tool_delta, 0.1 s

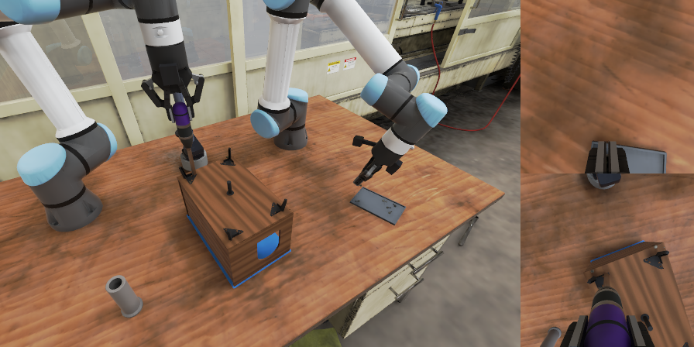R -192 277 571, 0 100 0, 97 0 24, 34. L 309 545 631, -35 93 14, 57 9 82, 2. Camera 1394, -1 64 77, 100 2 0

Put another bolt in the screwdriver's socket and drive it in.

R500500503500500500490 L520485492504494516498
